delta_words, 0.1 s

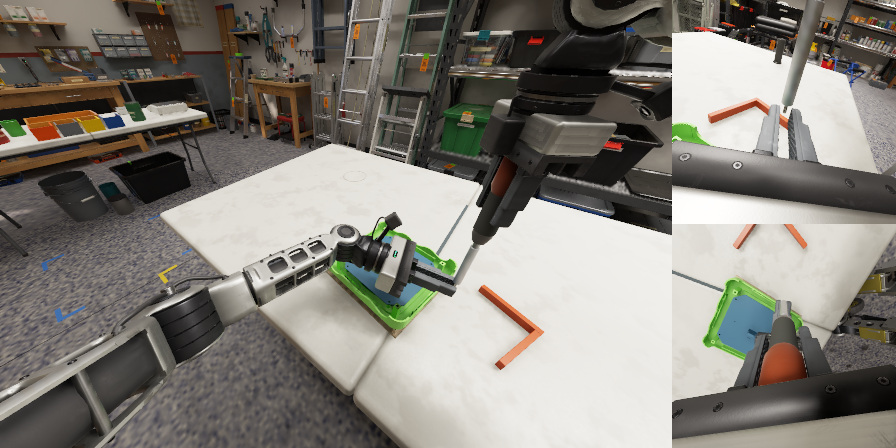R 213 169 250, 0 100 0, -7 0 -100, 35. L 204 341 254, 91 13 -40, -41 0 -91, 11. Base. Head -6 38. Camera 469, 0 62 79, 100 0 0

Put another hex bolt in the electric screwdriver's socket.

R right 2 up 12 away 13 tipaway 0 close 34 L left 27 up 3 away 11 tipaway 2 cw 1 B500500500 E500500
